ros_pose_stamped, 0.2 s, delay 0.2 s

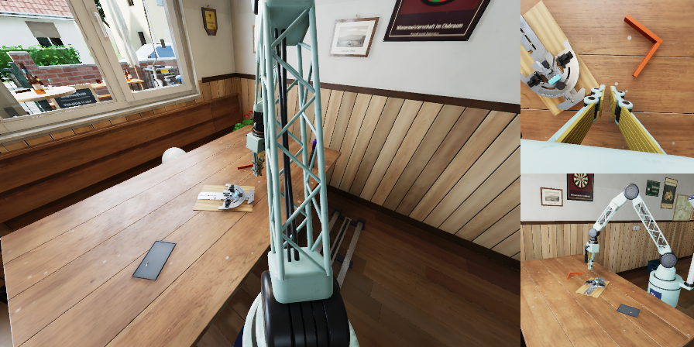R 493 -529 865, 10 0 -100, -17 -98 -2, 11. Base. Head -56 37. Camera 29 138 1456, 45 -67 -60, -83 -56 0
pose: {position: {x: 0.4934, y: -0.5287, z: 0.8649}, orientation: {x: -0.995, y: 0.088, z: -0.047, w: 0.006}}
gripper: {position: 0.0110}
base: {forward: 0.0000, left: 0.0000, turn_left: 0.000}
head: {pan: -0.981, tilt: 0.641}

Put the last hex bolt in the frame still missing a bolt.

pose: {position: {x: 0.5084, y: -0.4414, z: 0.8644}, orientation: {x: -0.986, y: 0.146, z: -0.011, w: 0.079}}
gripper: {position: 0.0510}
